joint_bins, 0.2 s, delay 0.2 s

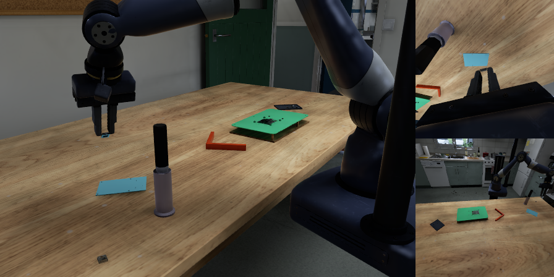R joints -64 45 57 -21 71 -105, 383 499 196, 36 -3 -93, 9 100 0, 16. Torso joints 430. Base. Camera -328 726 417, 78 -54 -33, -57 -82 -1

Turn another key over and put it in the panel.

147 118 144 140 126 139 31 128 128 128 128
